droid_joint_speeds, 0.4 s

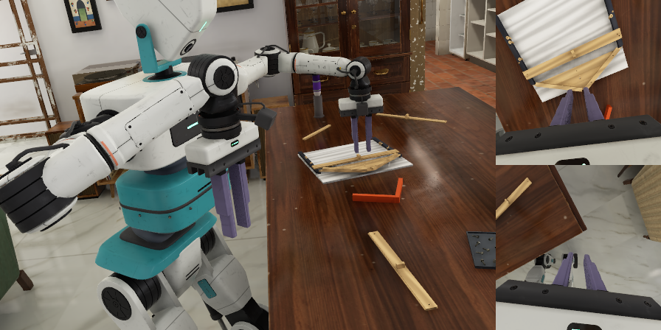R joints 102 56 -75 116 -72 108 73, 376 -242 268, 0 0 -100, -16 -99 0, 27. L joints 83 96 -89 97 -91 84 -62, 334 572 96, 0 2 -100, 89 45 1, 27. Torso joints 317. Base. Camera 795 -831 663, -50 78 -37, 86 49 -13

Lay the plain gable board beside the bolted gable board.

[0.00, 0.00, 0.00, 0.00, 0.00, 0.00, 0.00, 0.79, -0.05, -0.37, 0.11, 0.28, -0.04, 0.07, 0.04, 0.79, 0.000, 0.000, 0.000, 0.000]
